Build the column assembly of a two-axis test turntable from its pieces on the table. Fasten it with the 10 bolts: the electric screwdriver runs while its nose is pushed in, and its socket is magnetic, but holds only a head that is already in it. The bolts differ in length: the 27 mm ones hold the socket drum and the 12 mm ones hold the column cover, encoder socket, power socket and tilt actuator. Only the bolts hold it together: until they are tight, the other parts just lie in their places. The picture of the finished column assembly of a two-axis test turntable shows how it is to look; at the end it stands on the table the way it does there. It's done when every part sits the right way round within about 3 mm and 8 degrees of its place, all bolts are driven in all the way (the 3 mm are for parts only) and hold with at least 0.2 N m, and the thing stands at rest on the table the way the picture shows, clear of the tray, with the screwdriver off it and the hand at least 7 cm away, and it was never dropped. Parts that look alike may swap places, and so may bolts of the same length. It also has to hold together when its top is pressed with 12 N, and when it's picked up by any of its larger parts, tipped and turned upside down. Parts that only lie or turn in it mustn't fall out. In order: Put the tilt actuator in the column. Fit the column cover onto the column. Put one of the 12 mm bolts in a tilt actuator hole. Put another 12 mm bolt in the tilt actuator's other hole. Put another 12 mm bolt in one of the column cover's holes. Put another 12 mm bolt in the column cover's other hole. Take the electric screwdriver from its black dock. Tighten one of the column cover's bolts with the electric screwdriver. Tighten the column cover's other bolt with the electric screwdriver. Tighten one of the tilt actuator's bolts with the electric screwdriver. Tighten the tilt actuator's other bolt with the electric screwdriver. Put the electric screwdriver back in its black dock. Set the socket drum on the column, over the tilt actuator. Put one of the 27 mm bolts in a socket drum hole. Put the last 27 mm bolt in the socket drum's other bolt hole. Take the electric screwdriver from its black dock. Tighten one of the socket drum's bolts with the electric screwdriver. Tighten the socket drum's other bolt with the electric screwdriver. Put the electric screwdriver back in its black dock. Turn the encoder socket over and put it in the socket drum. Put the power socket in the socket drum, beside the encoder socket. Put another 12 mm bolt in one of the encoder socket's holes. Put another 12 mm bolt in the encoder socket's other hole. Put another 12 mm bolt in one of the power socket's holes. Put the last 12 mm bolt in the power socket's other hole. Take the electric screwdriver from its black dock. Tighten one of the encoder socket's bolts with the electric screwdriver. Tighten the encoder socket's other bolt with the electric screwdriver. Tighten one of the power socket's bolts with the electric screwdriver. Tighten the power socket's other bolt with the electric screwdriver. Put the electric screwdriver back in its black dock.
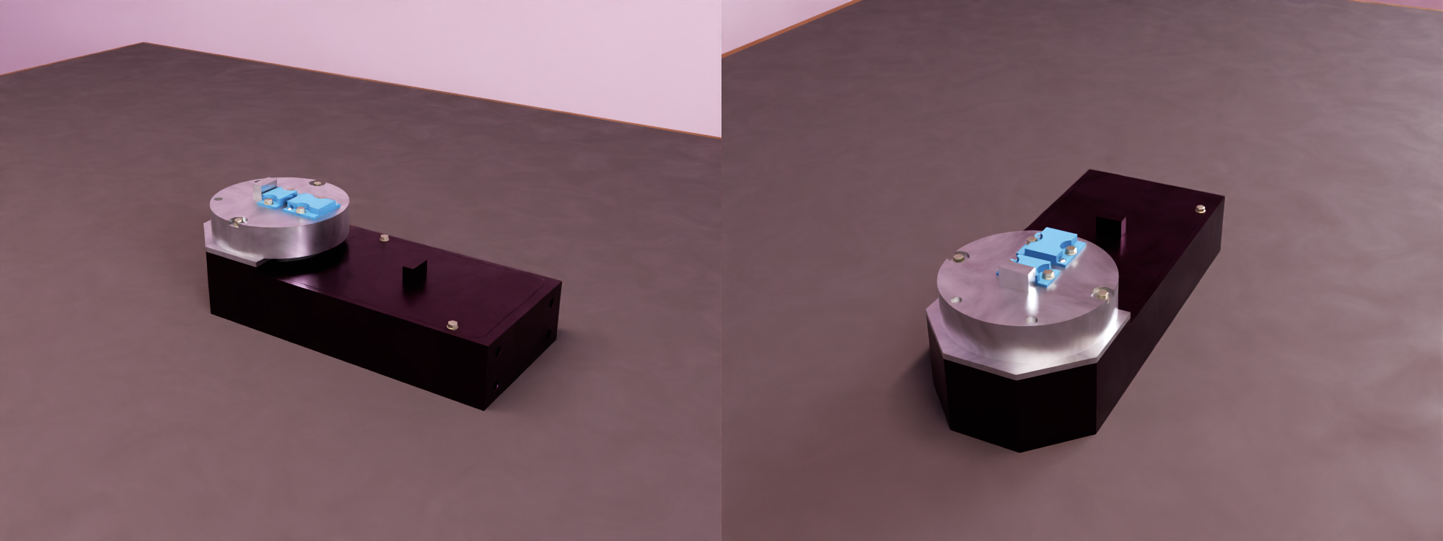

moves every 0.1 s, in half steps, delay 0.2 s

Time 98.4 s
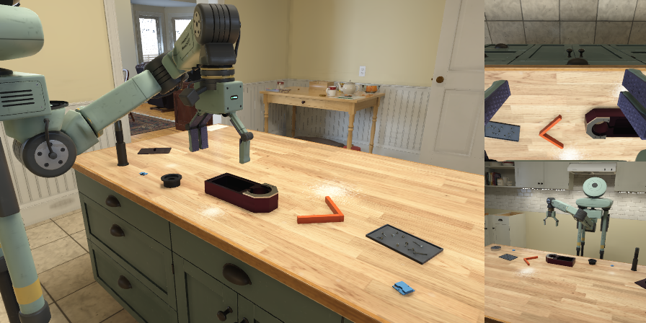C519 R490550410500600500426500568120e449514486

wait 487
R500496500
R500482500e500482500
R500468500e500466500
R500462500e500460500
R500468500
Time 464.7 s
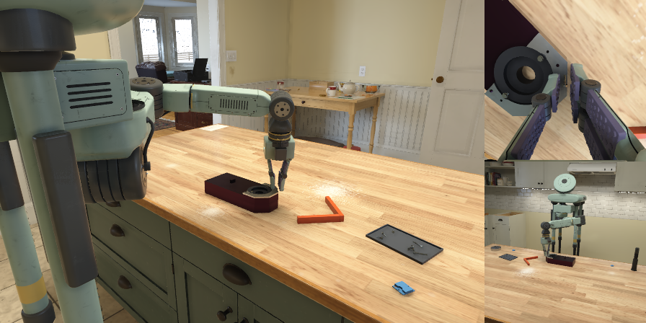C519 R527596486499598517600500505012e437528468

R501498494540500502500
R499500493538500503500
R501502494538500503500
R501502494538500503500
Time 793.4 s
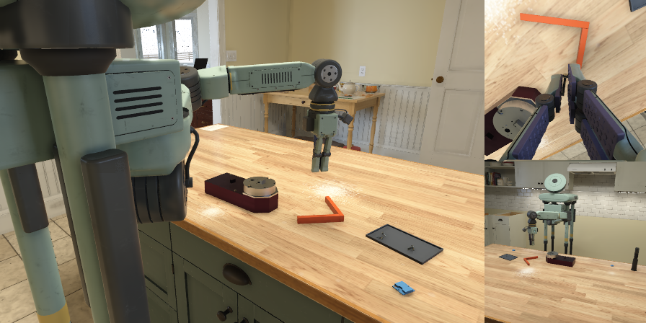C519 R552575467500600500514500401006e463522448

R448520544498564501500
R448522544498564501500
R450524540500564500500
R450524540501564502500
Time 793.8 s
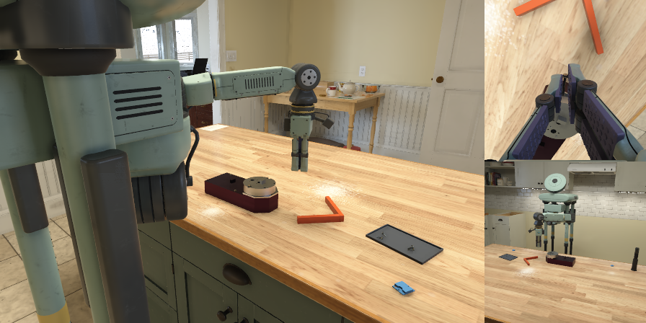C519 R539579477500600500462500408006e453527449

R451524541501560502500
R457522536500552500500
R465524530500544500500
R476522519500530500500
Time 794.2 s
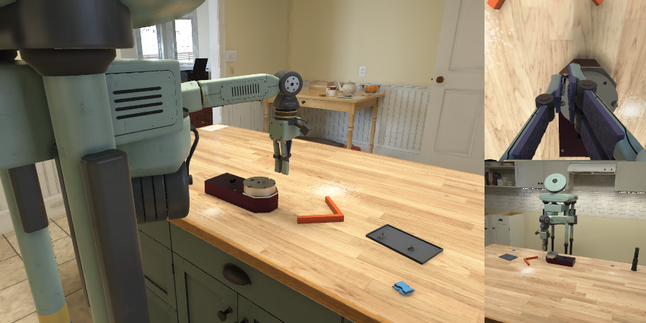C519 R530583484500600500429500429006e448531448

R487518510500516500500
R494514505500508500500
R497510502
hold
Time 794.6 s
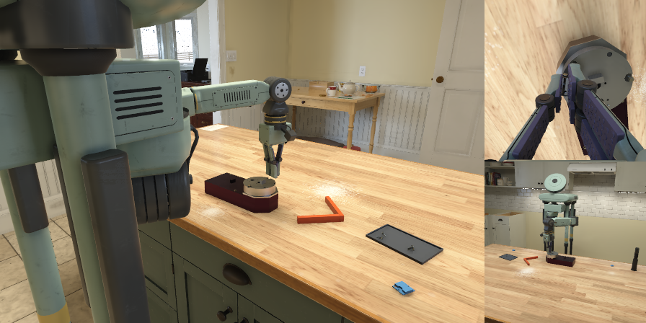C519 R524588489500600500415500448006e444534448

R500502500
hold
hold
hold
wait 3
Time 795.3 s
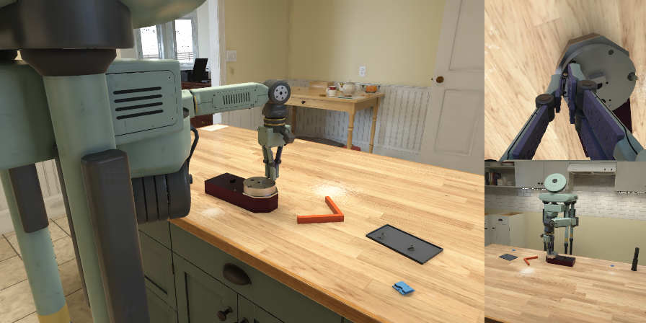C519 R524589489500600500414500449006e444535448

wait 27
R502504499502504499500
R502508499502508499500
R500510500500508500500
R500508500
R500506500
R500502500500500500506
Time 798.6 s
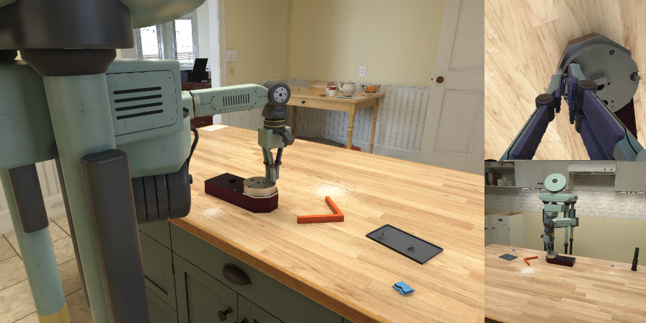C519 R524590489500600500412501453006e443535448

hold
hold
hold
hold
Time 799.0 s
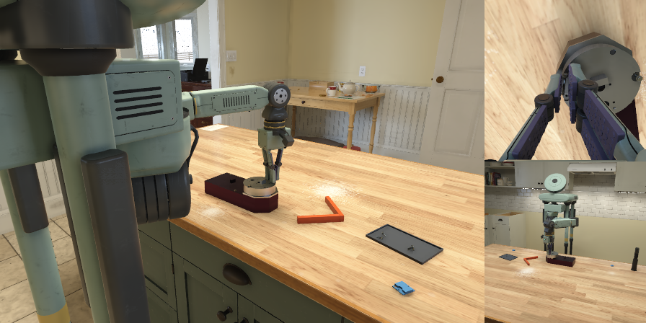C519 R524591489500600500412500453013e444536448

R500496500
R500492500
R500488500
R500488500500496500500
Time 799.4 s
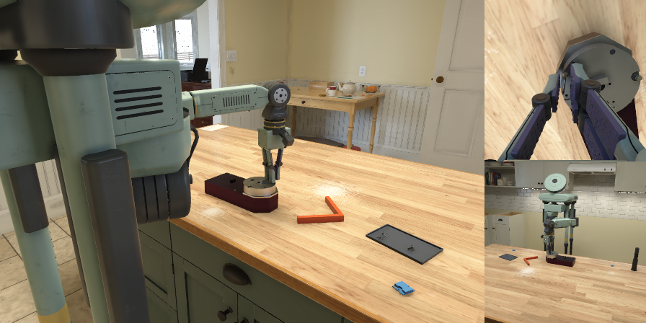C519 R524591489500600500412500453012e444536448

R500492497500466500500
R499498496500430500500
R499500496500410500500
R501500494500408500500
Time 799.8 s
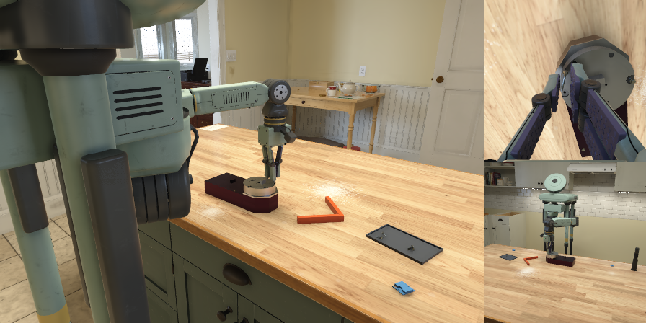C519 R524589489500600500421500439012e444534448

R502500496500408500500
R503500498500406500500
R502500499500408500500
R502500499500408500500
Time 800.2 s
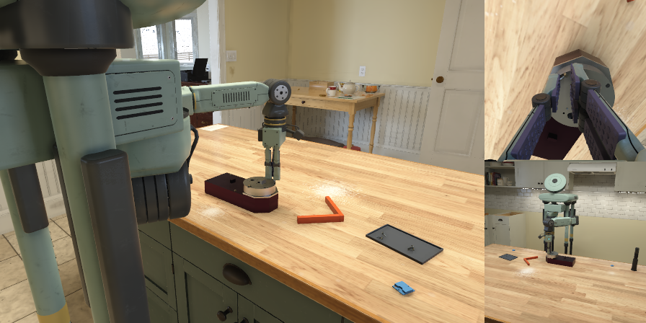C519 R524589488500600501485501401012e443532447

R503500500500408500500
R504500502500406500500
R504500502500408500500
R503500500500408500500
